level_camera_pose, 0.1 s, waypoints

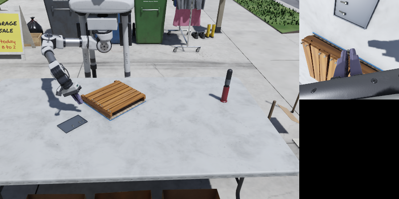R -399 879 1315, 45 89 0, -88 44 19, 6. Base. Camera 1727, 1 54 84, 100 -2 0
R400720579545589500412544519006 B500500500

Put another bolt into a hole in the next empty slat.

R401719580546589504411546499000 B500499500
